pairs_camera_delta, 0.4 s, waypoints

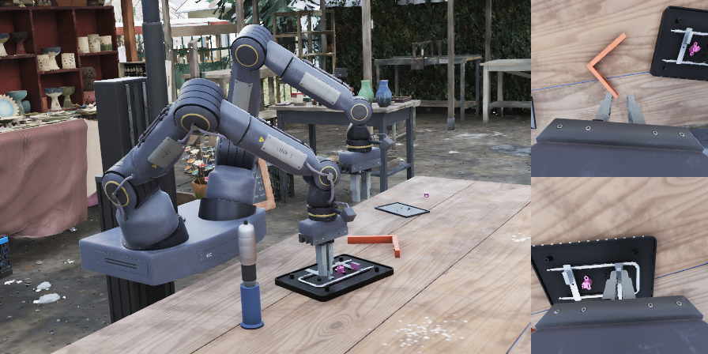R 136 209 1572, 6 98 20, -76 18 -62, 7. L 249 49 1807, 6 98 21, -76 18 -62, 26. Base. Camera 583, -6 -98 -21

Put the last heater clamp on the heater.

R: position x=+0 y=+5 z=+1 rotation rx=+0.2 ry=+0.5 rz=-0.3 grip=-6 | L: position x=+0 y=+0 z=+0 rotation rx=+0.1 ry=+0.0 rz=+0.0 | base forward=+0 left=+0 turn_left=+0.0
